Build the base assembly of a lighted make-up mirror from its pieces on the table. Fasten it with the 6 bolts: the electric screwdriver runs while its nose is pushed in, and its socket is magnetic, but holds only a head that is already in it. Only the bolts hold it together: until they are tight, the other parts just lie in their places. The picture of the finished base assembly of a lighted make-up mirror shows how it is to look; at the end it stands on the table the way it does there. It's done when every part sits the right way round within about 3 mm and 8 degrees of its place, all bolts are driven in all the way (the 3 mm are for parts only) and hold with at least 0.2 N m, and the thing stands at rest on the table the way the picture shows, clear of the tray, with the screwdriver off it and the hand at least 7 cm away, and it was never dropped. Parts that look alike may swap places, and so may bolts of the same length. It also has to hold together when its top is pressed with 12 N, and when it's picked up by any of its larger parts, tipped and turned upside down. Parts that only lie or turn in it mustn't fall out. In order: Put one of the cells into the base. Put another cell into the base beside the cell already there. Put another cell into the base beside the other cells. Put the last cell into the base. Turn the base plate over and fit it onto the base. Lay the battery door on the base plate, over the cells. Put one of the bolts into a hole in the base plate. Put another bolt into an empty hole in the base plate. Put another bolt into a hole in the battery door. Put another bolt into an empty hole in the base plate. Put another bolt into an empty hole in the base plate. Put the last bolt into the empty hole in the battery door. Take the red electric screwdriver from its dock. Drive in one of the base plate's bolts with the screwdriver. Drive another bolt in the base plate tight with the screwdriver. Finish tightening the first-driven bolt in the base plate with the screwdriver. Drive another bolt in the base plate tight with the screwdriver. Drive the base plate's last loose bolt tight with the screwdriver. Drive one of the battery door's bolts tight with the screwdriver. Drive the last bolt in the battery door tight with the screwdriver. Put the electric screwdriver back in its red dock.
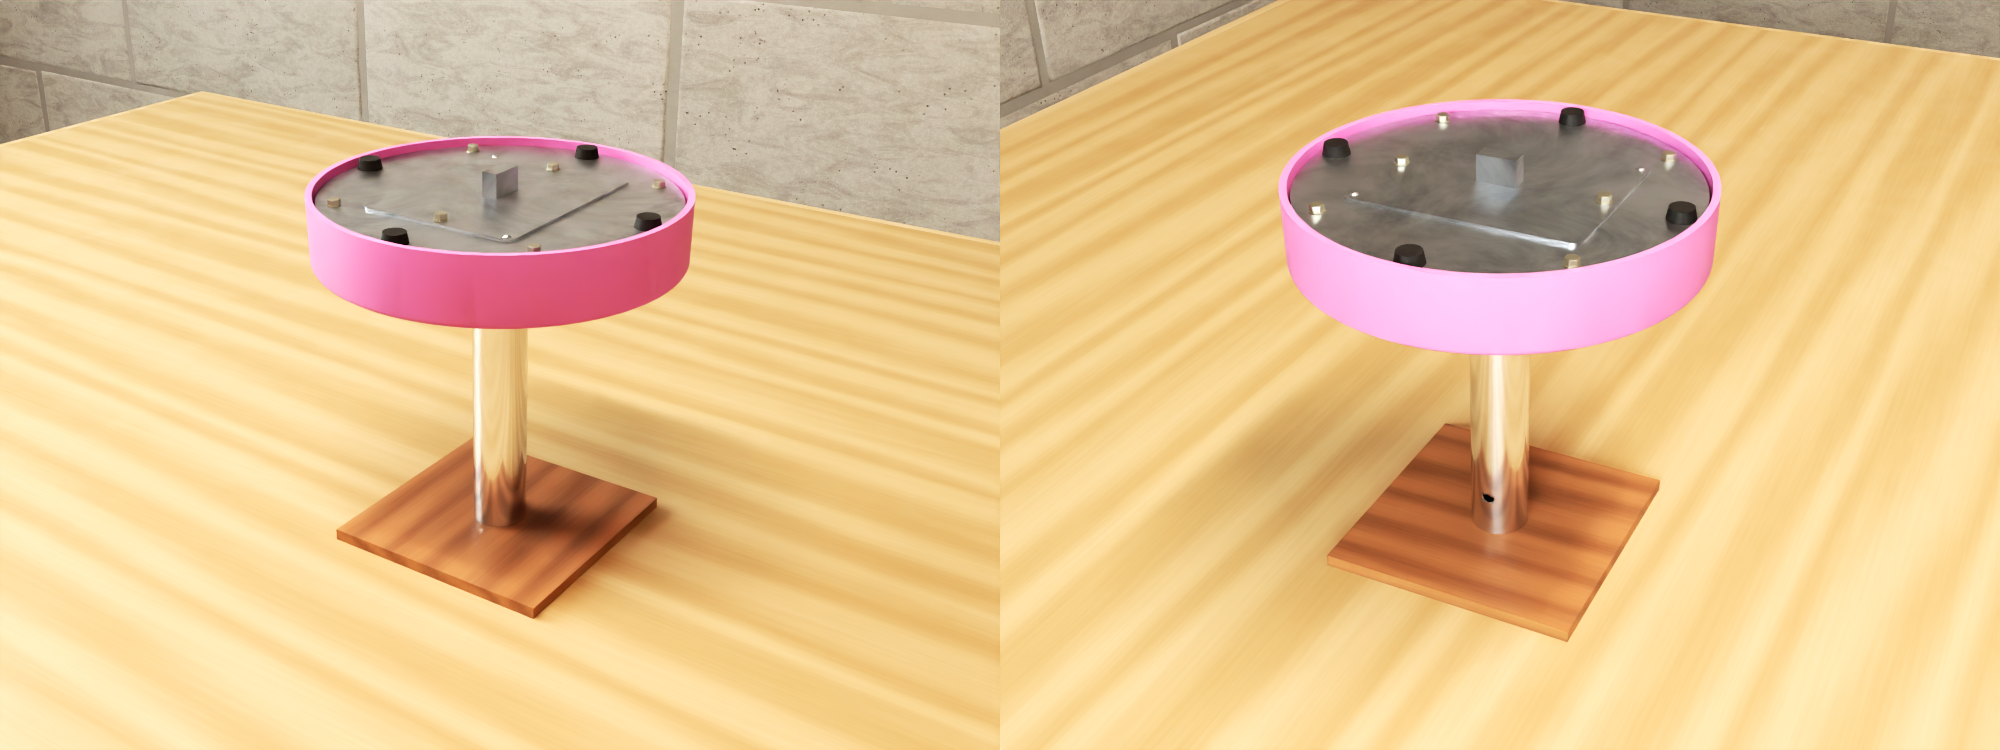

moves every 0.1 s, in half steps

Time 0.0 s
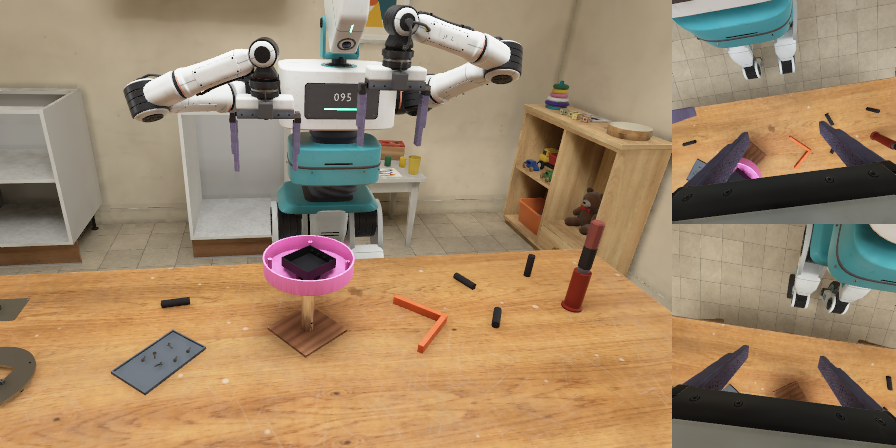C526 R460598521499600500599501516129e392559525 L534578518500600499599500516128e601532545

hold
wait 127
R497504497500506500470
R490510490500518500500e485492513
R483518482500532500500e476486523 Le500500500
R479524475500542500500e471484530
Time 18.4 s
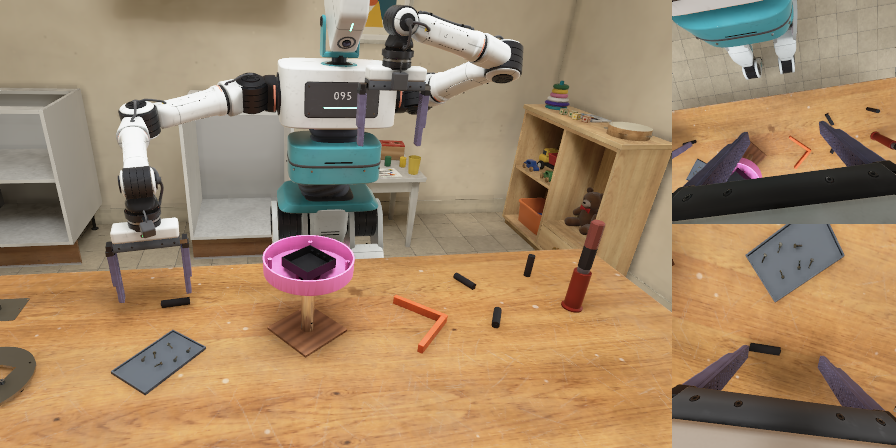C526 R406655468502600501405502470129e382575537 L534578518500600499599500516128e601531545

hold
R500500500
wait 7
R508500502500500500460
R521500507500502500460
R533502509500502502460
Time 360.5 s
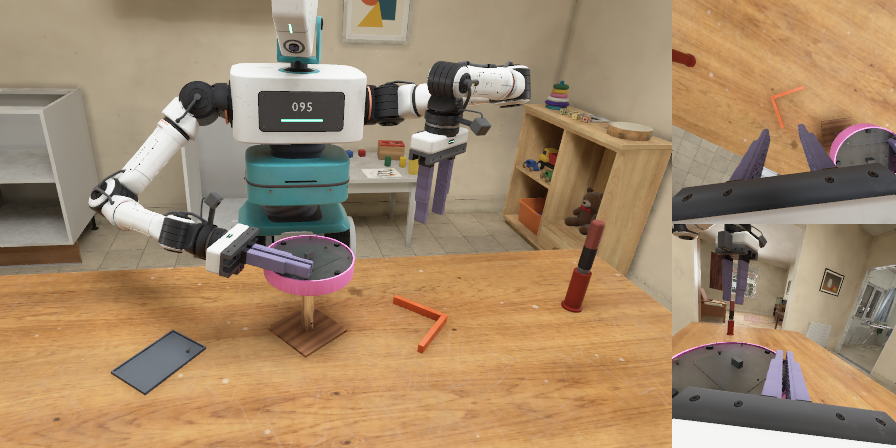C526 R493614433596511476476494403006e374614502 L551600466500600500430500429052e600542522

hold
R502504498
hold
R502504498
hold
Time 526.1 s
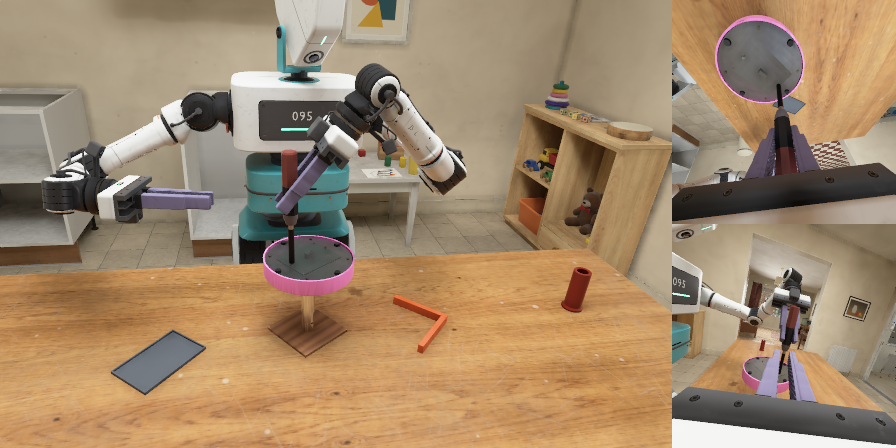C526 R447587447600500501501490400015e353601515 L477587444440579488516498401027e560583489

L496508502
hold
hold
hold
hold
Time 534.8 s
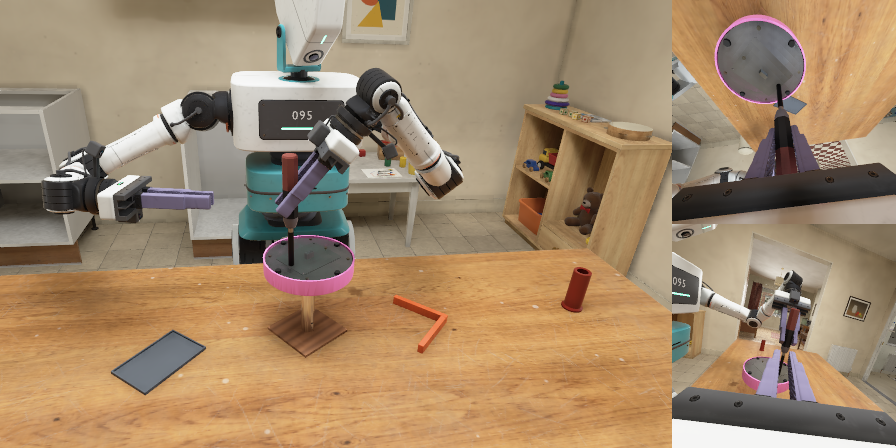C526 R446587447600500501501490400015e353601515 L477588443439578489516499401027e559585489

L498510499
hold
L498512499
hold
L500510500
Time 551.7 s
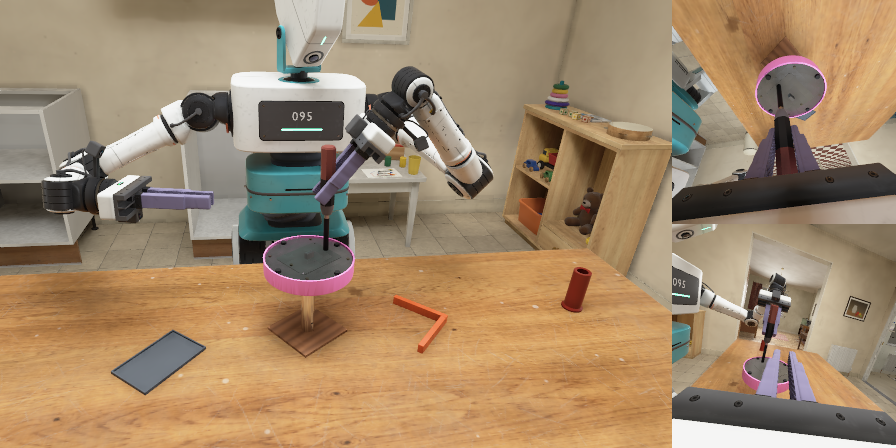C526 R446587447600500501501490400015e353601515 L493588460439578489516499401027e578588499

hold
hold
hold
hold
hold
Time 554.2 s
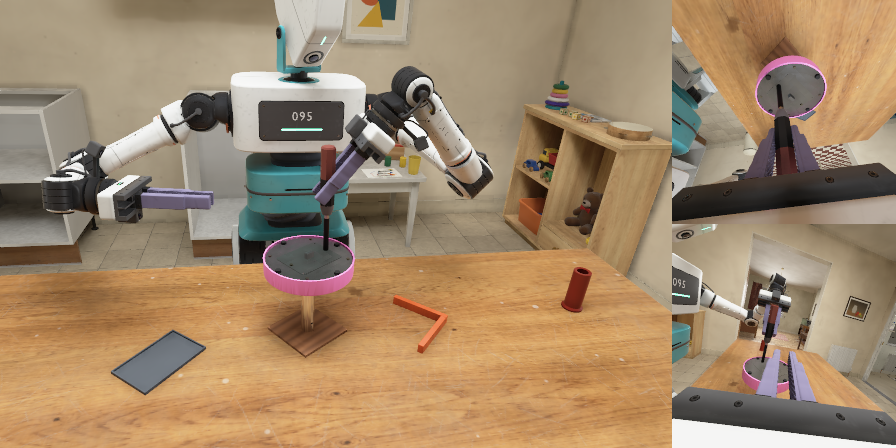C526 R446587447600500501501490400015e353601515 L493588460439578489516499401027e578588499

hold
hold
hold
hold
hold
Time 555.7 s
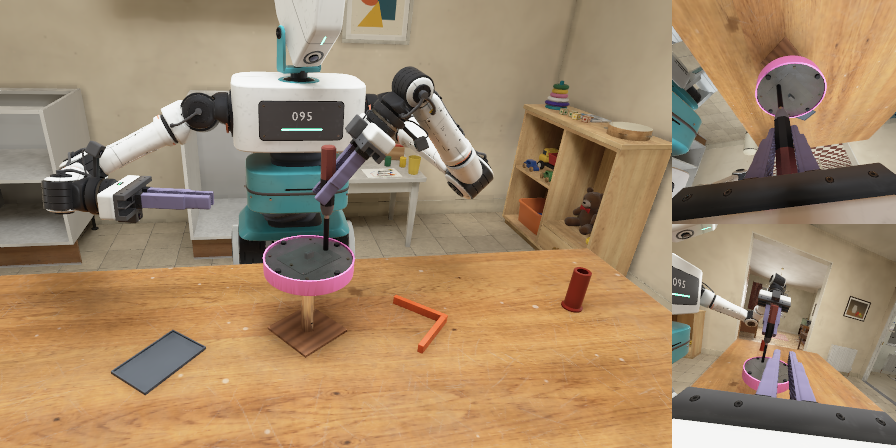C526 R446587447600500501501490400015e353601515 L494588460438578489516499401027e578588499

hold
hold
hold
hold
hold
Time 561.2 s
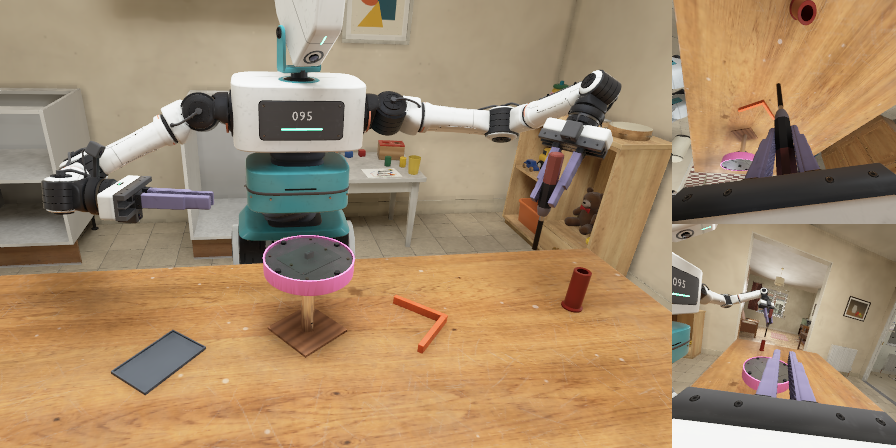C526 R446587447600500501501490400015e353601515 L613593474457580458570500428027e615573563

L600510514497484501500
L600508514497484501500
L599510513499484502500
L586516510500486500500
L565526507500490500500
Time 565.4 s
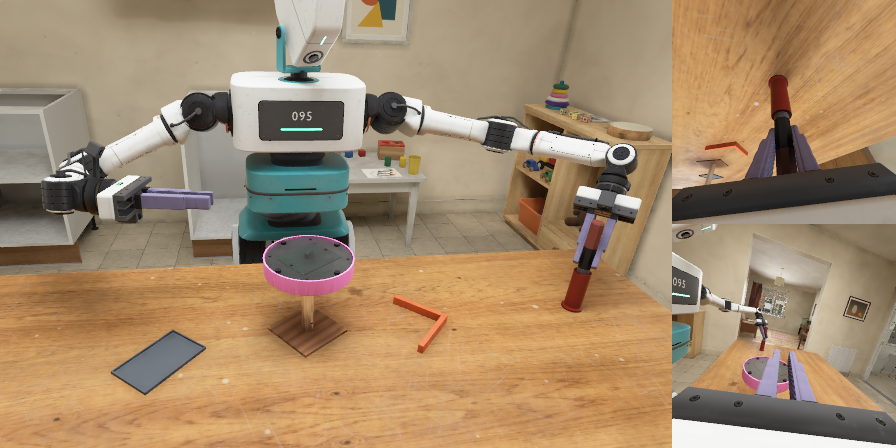C526 R446587447600500501501490400015e353601515 L646632479464578449581499442027e614581562

hold
hold
hold
L500504500500500500535
hold
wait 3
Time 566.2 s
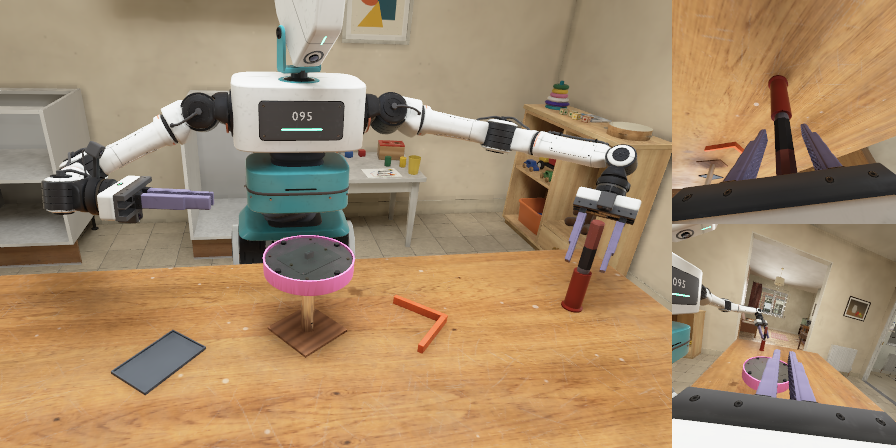C526 R446587447600500501501490400015e353601515 L646632478464578448581499442062e614581562

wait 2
L505490507
L512476519
L519460527
L522448534
L522450534
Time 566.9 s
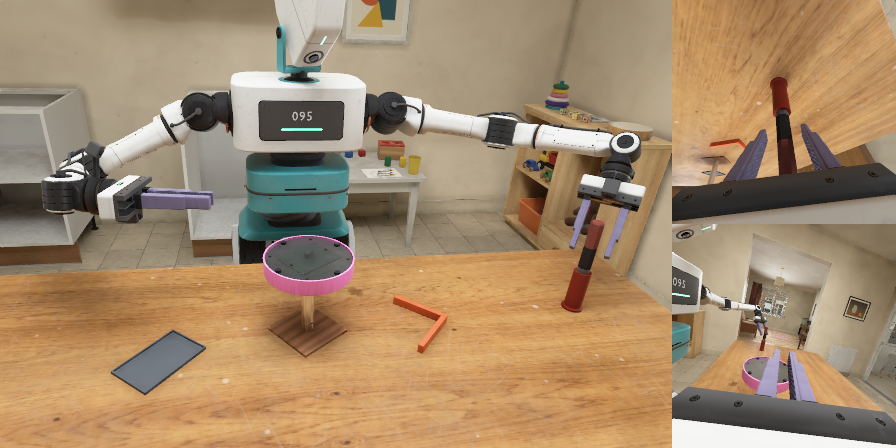C526 R446587447600500501501490400015e353601515 L650624484464578448581499442062e614578563

L519460527
L512476516
hold
hold
L498500499
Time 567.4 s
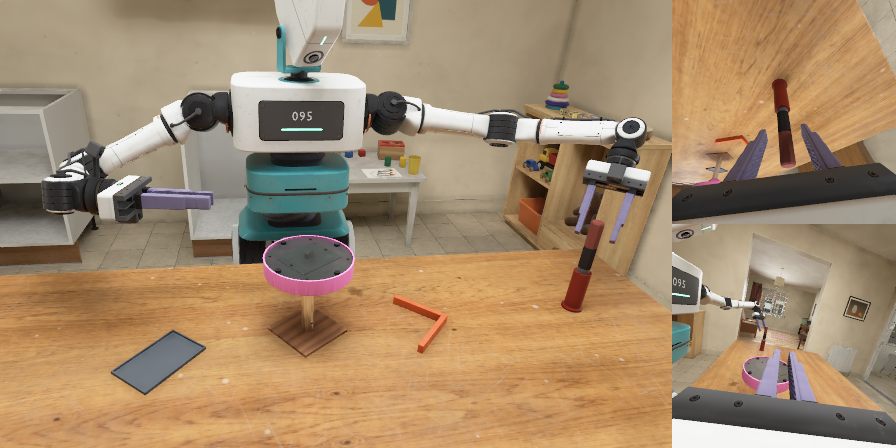C526 R446587447600500501501490400015e353601515 L653619488464578449581499442062e614577562

hold
hold
hold
hold
hold
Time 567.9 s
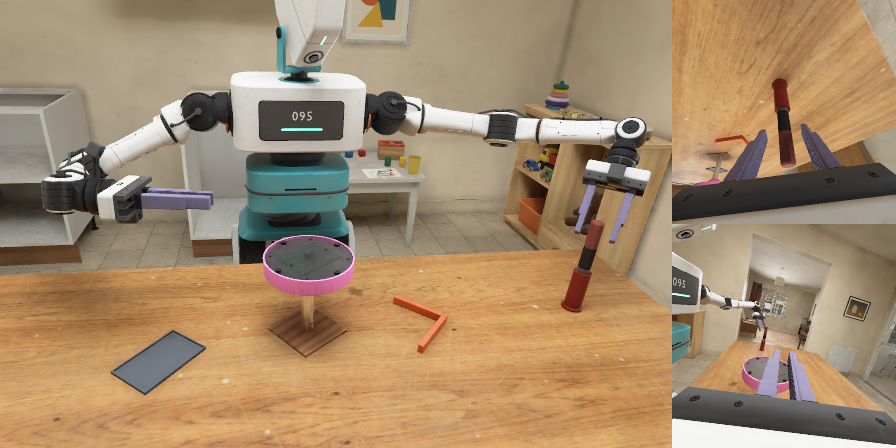C526 R446587447600500501501490400015e353601515 L652618488464578449581499442062e614576562

hold
hold
hold
hold
hold
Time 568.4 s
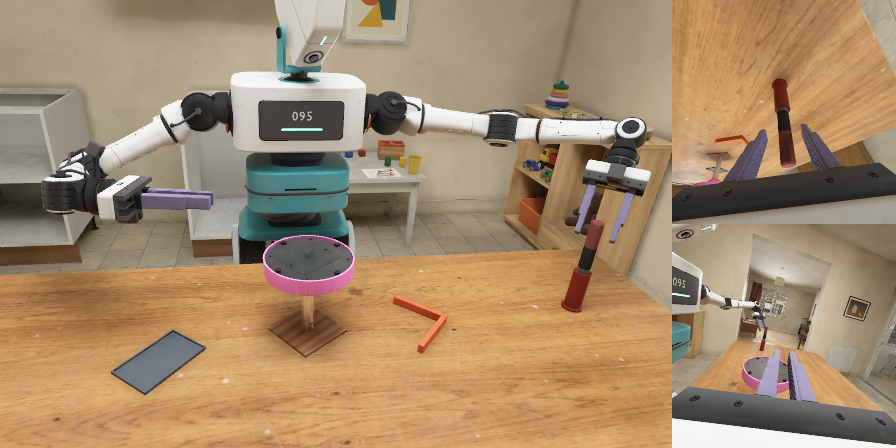C526 R446587447600500501501490400015e353601515 L652618488464578449581499442062e614576562

done
